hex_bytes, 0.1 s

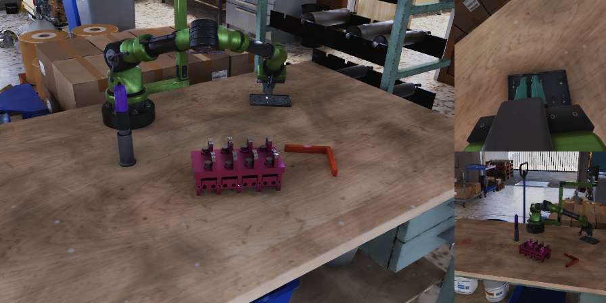R 160 584 1502, -2 77 64, 100 0 3, 11. Camera 631, 1 49 87, 100 -2 0

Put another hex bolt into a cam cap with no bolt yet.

7E280182E800800800E1A
